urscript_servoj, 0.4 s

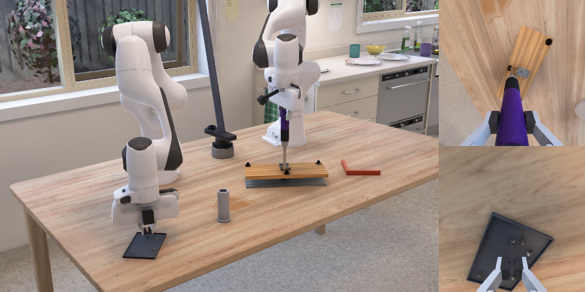R joints -44 27 9 133 -10 21 -7, 485 -642 37, -1 1 -100, 32 95 1, 5. L joints 31 2 16 125 0 53 -58, 431 -30 279, -1 0 -100, -97 26 1, 30. Camera 1763 -1279 768, -77 55 -31, 59 81 -2
servoj([-0.7609, 0.4758, 0.1513, 2.3244, -0.1831, 0.3602, -0.1298]) # right
rq_move(238) # right
servoj([0.5338, 0.0309, 0.2768, 2.1763, -0.0008, 0.9331, -1.0197]) # left
rq_move(158) # left

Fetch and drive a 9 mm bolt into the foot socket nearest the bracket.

servoj([-0.7460, 0.4981, 0.1353, 2.3221, -0.1947, 0.3295, -0.1149]) # right
rq_move(232) # right
servoj([0.5337, 0.0298, 0.2767, 2.1749, -0.0001, 0.9359, -1.0201]) # left
rq_move(255) # left
